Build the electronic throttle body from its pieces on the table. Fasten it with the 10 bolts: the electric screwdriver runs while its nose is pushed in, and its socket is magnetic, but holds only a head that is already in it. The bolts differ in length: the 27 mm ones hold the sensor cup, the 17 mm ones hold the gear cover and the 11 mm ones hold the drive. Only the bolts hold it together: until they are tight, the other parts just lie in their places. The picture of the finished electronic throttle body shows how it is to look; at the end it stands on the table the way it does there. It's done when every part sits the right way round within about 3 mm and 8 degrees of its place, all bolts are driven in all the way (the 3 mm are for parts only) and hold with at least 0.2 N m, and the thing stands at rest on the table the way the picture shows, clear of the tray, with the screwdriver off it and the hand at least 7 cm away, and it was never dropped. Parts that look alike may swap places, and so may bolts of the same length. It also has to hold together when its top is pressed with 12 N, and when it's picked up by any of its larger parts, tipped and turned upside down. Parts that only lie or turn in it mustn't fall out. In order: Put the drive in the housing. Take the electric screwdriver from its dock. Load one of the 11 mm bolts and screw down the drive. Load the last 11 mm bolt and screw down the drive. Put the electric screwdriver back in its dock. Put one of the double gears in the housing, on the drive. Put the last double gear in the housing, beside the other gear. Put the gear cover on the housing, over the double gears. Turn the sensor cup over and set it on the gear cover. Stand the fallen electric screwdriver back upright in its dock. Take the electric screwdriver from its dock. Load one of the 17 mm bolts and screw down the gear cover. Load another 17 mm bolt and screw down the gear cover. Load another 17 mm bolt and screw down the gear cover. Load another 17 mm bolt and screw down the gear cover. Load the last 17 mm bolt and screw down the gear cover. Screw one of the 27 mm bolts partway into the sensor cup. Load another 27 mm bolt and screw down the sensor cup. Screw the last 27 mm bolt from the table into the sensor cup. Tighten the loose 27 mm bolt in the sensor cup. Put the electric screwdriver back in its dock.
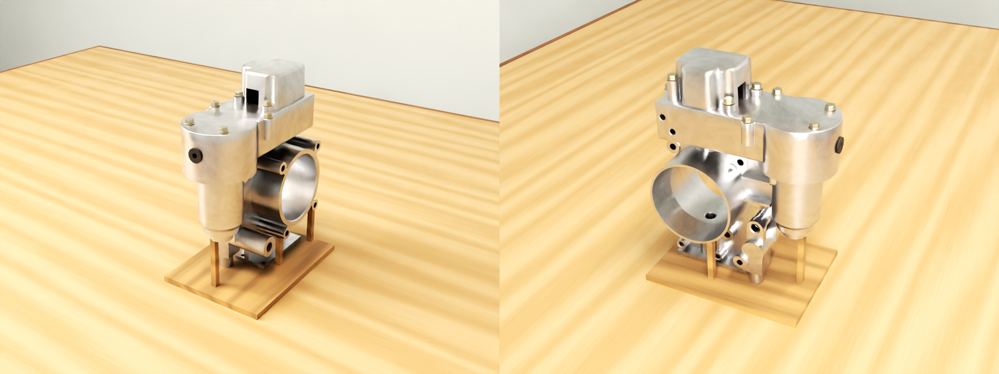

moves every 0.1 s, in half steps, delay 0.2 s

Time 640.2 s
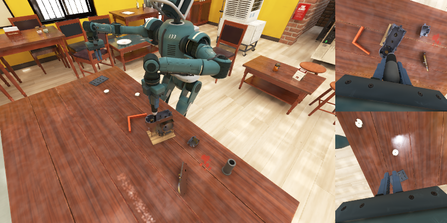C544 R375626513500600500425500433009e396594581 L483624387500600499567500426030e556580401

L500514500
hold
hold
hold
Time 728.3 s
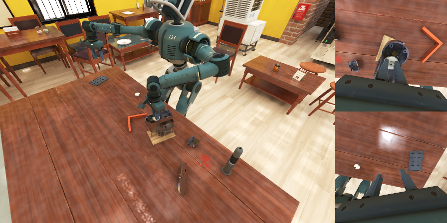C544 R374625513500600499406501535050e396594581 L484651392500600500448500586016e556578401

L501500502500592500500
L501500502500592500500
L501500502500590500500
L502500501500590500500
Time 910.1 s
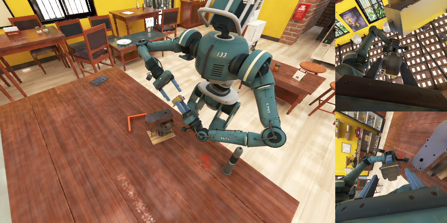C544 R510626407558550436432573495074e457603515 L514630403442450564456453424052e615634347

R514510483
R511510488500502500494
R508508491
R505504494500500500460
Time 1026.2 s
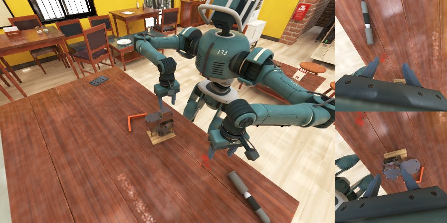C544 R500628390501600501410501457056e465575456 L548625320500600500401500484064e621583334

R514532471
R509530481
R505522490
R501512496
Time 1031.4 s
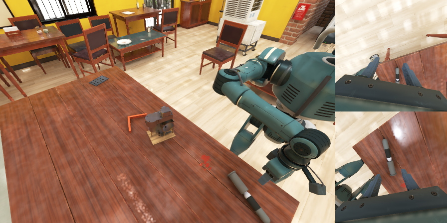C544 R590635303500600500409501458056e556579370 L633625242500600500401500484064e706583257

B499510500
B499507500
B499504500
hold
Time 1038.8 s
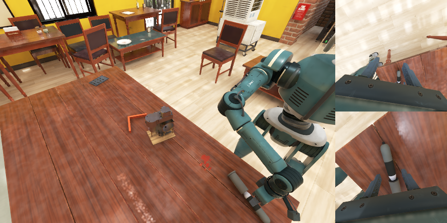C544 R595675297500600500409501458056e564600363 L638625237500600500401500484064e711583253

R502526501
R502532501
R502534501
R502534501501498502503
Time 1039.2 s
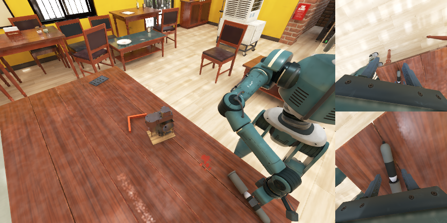C544 R595678298500600501409501458056e564602362 L638625237500600500401500484064e711583253

R500532500
R500526500500500500494
R502522499
R499516498500500500495
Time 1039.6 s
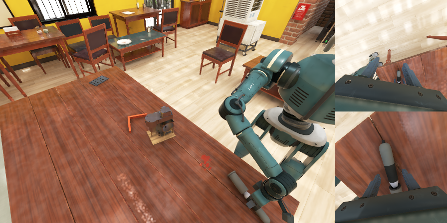C544 R595685298500600501410500457059e566606362 L638625237500600500401500484064e711583253

R499510498
R498506501500500500460
R498504501500500500460
R500502500500500500460
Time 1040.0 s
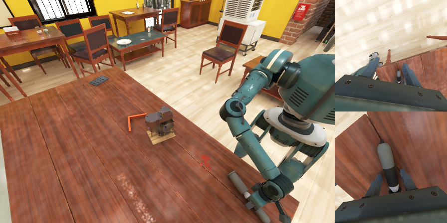C544 R595689297500600501410500457050e567608361 L638625237500600500401500484064e711583253

hold
hold
hold
hold
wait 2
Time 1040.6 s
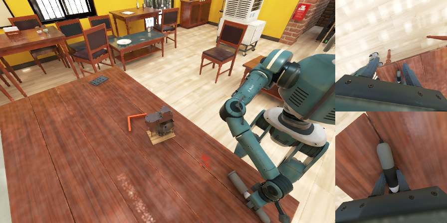C544 R595690298500600501409500458031e567608361 L638625237500600500401500484064e711583253

hold
R500500500
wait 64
R500498500
R500496500498500501500
R500492500495500497500
R500484500490500495500
R501478502488500493500
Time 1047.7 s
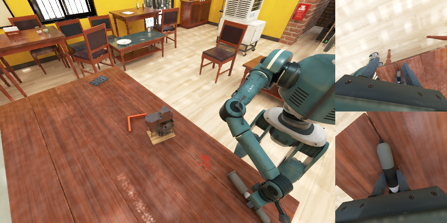C544 R595689298500600501410500457030e567608362 L638625237500600500401500484064e711583253

R501468502483500493500
R501464504480500489500
R500454506477502486500
R500450506477502486500
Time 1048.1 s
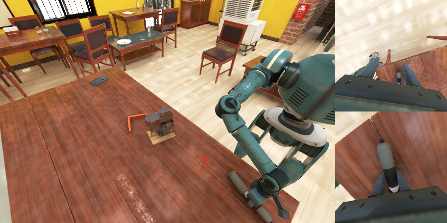C544 R595686298504600492410500457030e562607367 L638625237500600500401500484064e711583253

R498452507480500487500
R495456510482500489500
R495462512480500487500
R494460514479500485500
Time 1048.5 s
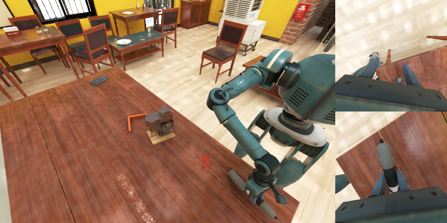C544 R595678299514596475410502457030e554605377 L638625237500600500401500484064e711583253

R493462517479498485500
R491464517481498485500
R489464520481498487500
R489466520480498487500
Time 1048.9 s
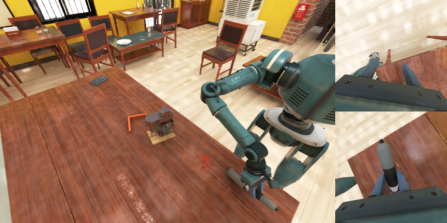C544 R594672302524588460410504456030e549606390 L638625237500600500401500484064e711583253

R488466522480498487500e489496560
R487472527481498487500
R488474529482498489500
R488478529482496489500
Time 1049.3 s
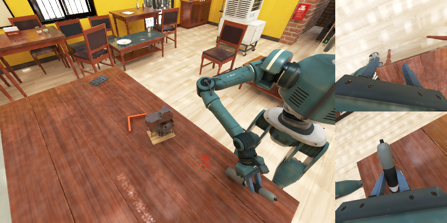C544 R592665305534577446412506454030e546607403 L638625237500600500401500484064e711583253

R488480531481496487500
R488482531481496487500
R486484531482496489500
R486486531482496489500
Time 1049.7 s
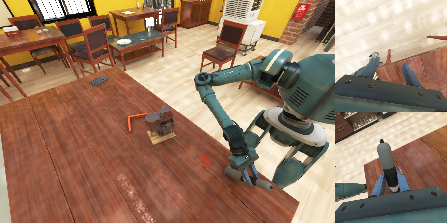C544 R590660310542564435413507451030e546609416 L638625237500600500401500484064e711583253

R487488533481496487500
R487492533481496487500
R487494533480496487500
R488490529478496488500
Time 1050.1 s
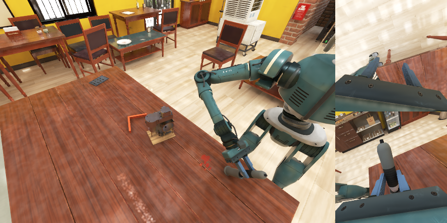C544 R587656316549549428415507448030e549613429 L638625237500600500401500484064e711583253

R488492529478496488500
R488492531478496488500
R488494531478496488500
R488494529478496488500
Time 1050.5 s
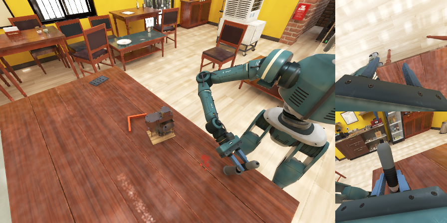C544 R584655322554532423417506444030e555620439 L638625237500600500401500484064e711583253

R490496524475494487500
R494496521475496487500
R496496516476496488500
R496500516483496491500
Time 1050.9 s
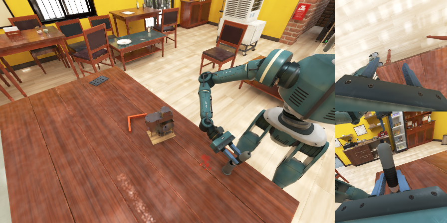C544 R580654330559516421419504441030e560625445 L638625238500600500401500484064e711583253

R496500514490498495500
R497500509493500498500
hold
hold
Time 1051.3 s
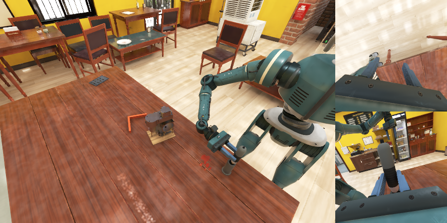C544 R579654333561502421421501439030e564630446 L638625237500600500401500484064e711583253

R502498499499500498500
hold
hold
hold
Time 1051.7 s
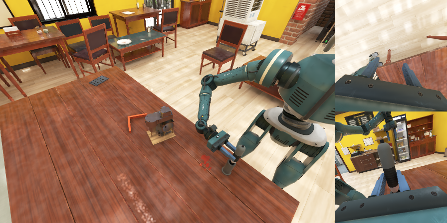C544 R579654334561500421421501439030e565630447 L638625237500600500401500484064e711583253

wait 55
R498500501
R498502499
R496504499
R496506499
R496508499
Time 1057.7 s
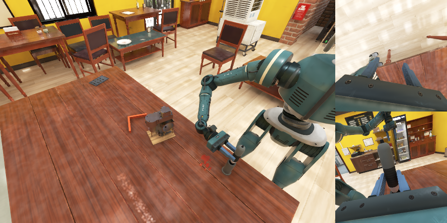C544 R579654334561500421421501439030e565630446 L638625237500600500401500484064e711583253

R498510501
R498510501
R500510500
R500508500
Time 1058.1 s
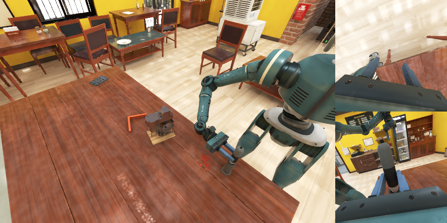C544 R578656334561500421421501439030e565631446 L638625237500600500401500484064e711583253

R500506500
R498506499
hold
R498502499
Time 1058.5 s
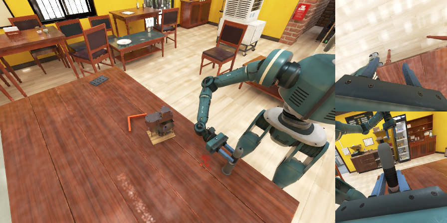C544 R578658334561499421421501439030e565632445 L638625237500600500401500484064e711583253

hold
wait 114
R496500499501500502515
R498500501501500502507
hold
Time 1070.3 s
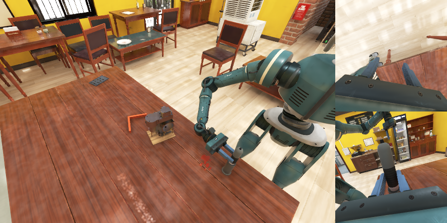C544 R578658334561499421421502439030e566632445 L638625237500600500401500484064e711583253

hold
R500500500500500500517
hold
hold
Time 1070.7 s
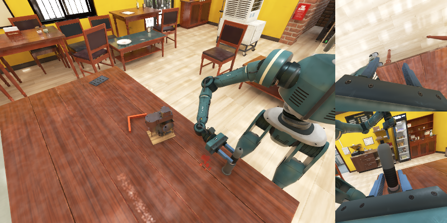C544 R578658334561500421421501439037e565632445 L638625237500600500401500484064e711583253

hold
hold
hold
hold
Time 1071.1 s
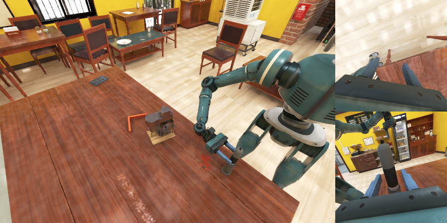C544 R578658334561500421421501439054e565632445 L638625237500600500401500484064e711583253

hold
R498500501
R493500506
R489500514
R482500522
R477494528
R476484530e491474519
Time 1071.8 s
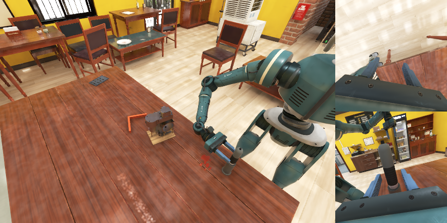C544 R576658336561500421421501439054e565632446 L638625237500600500401500484064e711583253

R479468527
R484452524
R489438518
R493426511
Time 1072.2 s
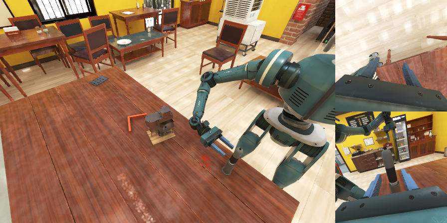C544 R571653342561500421421501439054e564626450 L638625237500600500401500484064e711583253

R493424504503500503500
R487430506511500509500
R476444509519500515500
R466462512528500523500
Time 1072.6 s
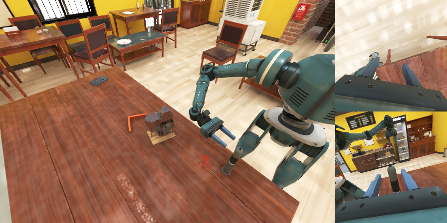C544 R569638344561503421421501439054e562618455 L638625237500600500401500484064e711583253

R456478515535500527500
R447488520543500531500
R442494522546500536500
R440498524549500538500
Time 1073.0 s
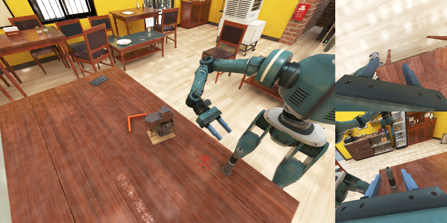C544 R562631347558531425421501439054e559606457 L638625237500600500401500484064e711583253

R438498525549500538500
R435496526549500538500
R433494528549500538500
R436492530549500538500
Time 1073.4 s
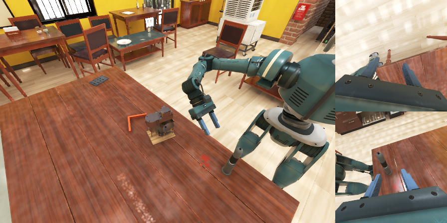C544 R549630352544570443421501439054e555601453 L638625237500600500401500484064e711583253

R440492530549500538500
R442490528546500536500
R445490525543500533500
R454490522538498528500
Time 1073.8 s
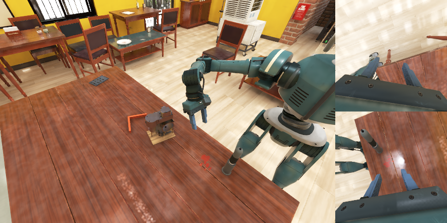C544 R535628359521594473420500440054e549599443 L638625237500600500401500484064e711583253

R465494517527498521500e489480470
R478496511519498515500
R486498508511500509500
hold
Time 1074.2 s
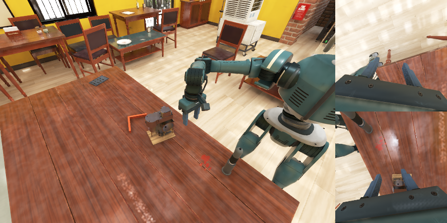C544 R525626363503600496420500440054e546595434 L638625237500600500401500484064e711583253

hold
hold
hold
R500500500
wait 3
B500499500
B500497500
B500495500
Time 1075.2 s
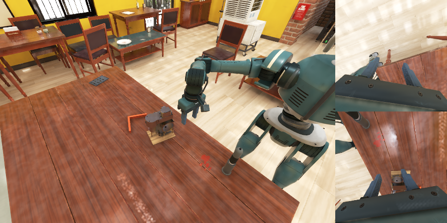C544 R524626364500600500420500440054e545594432 L638625237500600500401500484064e711583253

B501493500
B501491500
B501489500
B500488500
